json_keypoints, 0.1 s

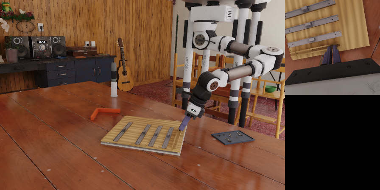R 661 118 43, 16 -37 -91, -92 -39 0, 6. Base. Camera 1497 557 439, -76 -60 -27, -62 78 2
{"arm": {"points": [641.8, 162.5, 152.8, 673.0, 122.7, 43.2, 649.0, 112.4, 43.2]}, "base": [0.0, 0.0, 0.000]}

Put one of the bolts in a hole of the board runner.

{"arm": {"points": [641.4, 163.1, 154.9, 671.4, 123.1, 45.2, 650.0, 113.9, 45.2]}, "base": [0.1, 0.0, 0.000]}
